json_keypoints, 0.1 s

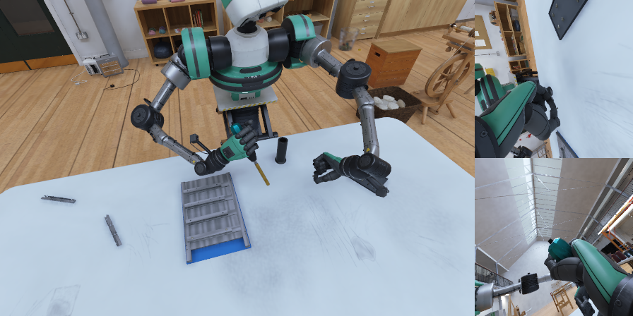R 418 -64 270, -39 89 24, 71 13 69, 0, tips 36 65 102, 20 36 71, 5 34 71, -9 29 68, -20 28 67. L 521 109 83, -20 -70 -68, 85 -47 23, 0, tips 18 -40 106, 19 -53 108, 7 -44 67, -10 -41 59, -21 -41 54. Base. Camera 956 -221 694, -70 12 -71, 21 98 -5
{"right": {"points": [465.6, -170.1, 241.0, 411.2, -64.9, 263.0, 425.5, -62.3, 276.8], "thumb": [36.1, 65.3, 101.8], "index": [19.7, 35.7, 71.1], "middle": [5.1, 34.3, 71.3], "ring": [-8.8, 29.2, 68.1], "little": [-20.3, 28.2, 67.0]}, "left": {"points": [545.2, 193.7, 164.3, 529.3, 104.6, 85.0, 512.3, 114.0, 80.3], "thumb": [17.7, -39.8, 105.8], "index": [19.2, -52.7, 107.5], "middle": [6.8, -44.3, 66.5], "ring": [-9.9, -41.4, 59.2], "little": [-21.2, -40.9, 53.8]}, "base": [0.0, 0.0, 0.000]}

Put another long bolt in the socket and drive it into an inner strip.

{"right": {"points": [440.8, -127.3, 246.0, 375.2, -28.1, 265.1, 387.5, -25.0, 280.6], "thumb": [33.6, 74.0, 96.7], "index": [21.4, 44.7, 54.0], "middle": [4.5, 45.1, 56.0], "ring": [-10.0, 40.1, 51.0], "little": [-21.8, 39.2, 48.0]}, "left": {"points": [550.2, 164.1, 161.5, 529.6, 67.9, 92.0, 513.1, 77.9, 86.0], "thumb": [17.8, -41.4, 104.9], "index": [19.5, -50.8, 105.7], "middle": [6.8, -44.3, 65.8], "ring": [-10.0, -41.4, 59.2], "little": [-21.2, -40.9, 53.5]}}
